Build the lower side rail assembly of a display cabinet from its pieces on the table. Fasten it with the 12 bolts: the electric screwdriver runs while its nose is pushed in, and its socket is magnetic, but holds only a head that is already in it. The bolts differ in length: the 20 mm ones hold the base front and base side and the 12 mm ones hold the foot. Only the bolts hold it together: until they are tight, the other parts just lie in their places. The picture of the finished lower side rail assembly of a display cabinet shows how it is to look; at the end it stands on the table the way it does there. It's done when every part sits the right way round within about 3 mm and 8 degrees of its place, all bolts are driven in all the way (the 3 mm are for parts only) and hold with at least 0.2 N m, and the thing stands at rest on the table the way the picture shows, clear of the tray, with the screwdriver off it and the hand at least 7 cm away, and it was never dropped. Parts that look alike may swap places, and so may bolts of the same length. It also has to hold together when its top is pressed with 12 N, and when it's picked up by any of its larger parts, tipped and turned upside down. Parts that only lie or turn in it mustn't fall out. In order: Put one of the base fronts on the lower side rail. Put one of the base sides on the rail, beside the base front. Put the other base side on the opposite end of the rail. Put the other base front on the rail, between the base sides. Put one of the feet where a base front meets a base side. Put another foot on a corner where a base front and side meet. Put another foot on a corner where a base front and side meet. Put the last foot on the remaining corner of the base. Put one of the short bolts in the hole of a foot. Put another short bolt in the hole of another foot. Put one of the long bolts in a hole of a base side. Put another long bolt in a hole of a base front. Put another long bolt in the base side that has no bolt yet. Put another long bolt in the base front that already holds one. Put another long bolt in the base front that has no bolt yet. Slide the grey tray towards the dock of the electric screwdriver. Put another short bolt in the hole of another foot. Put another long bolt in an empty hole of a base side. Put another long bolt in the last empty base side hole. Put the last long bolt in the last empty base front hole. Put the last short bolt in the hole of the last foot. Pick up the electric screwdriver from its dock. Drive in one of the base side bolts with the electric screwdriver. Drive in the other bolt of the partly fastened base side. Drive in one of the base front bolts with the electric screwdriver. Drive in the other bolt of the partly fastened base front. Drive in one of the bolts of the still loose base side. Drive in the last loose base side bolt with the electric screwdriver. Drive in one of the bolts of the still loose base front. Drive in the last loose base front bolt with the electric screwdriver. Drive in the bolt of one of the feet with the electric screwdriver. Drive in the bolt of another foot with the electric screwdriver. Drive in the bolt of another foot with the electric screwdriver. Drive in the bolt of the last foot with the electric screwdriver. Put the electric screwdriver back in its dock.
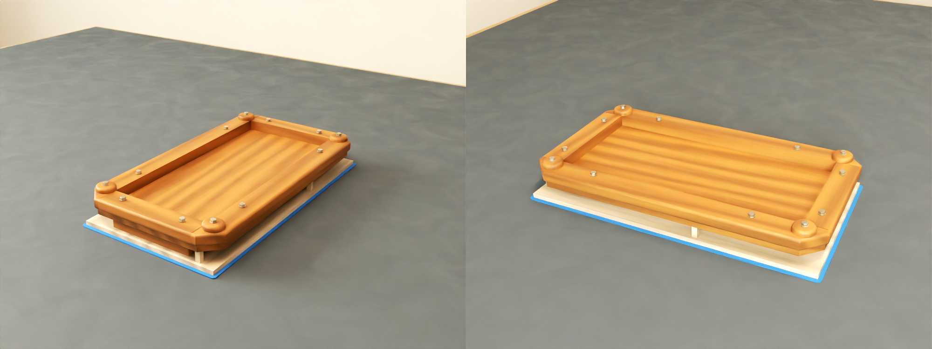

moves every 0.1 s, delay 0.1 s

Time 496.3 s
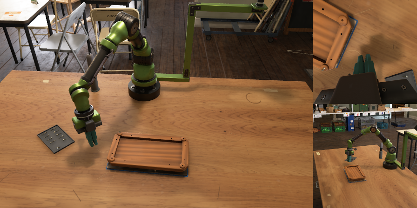C537 R443692436509599492422502437006e476594495

R523495489512471510500
R522495488511470512500
R522495487509470513500
R521495486507471514500e528505494
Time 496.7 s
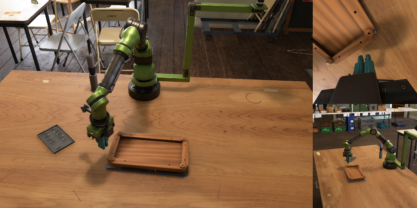C537 R454690431490599509457504410006e485598491

R521495486505471514500
R521494486504472514500
R519494485502473514500
R516498486501477513500
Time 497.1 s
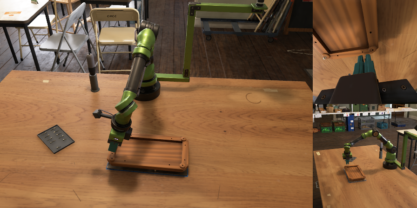C537 R463687425465594504499504400006e497598491

R511503490501483509500
R505508493500490505500
R500511497500496502500
R497510500500499501500
